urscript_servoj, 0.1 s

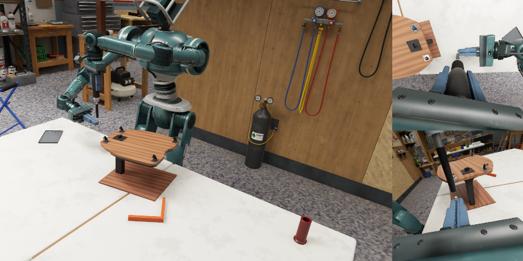R joints 37 36 -53 78 -51 62 -93, 462 -60 191, -7 97 -24, 100 7 0, 2. L joints 98 4 -86 77 -83 96 58, 460 -49 368, 0 1 -100, -27 -96 -1, 35. Torso joints 486. Base. Camera 1405 1003 808, -80 -44 -41, -52 85 10
servoj([0.6445, 0.6306, -0.9308, 1.3546, -0.8817, 1.0860, -1.6229]) # right
rq_move(251) # right
servoj([1.7072, 0.0655, -1.5094, 1.3428, -1.4548, 1.6795, 1.0125]) # left
rq_move(175) # left
set_torso([0.486])
set_base([0.000, 0.000, 0.0000])

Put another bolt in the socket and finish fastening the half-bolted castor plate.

servoj([0.6446, 0.6309, -0.9310, 1.3554, -0.8821, 1.0855, -1.6227]) # right
rq_move(255) # right
servoj([1.7038, 0.0661, -1.5116, 1.3446, -1.4576, 1.6762, 1.0132]) # left
rq_move(208) # left
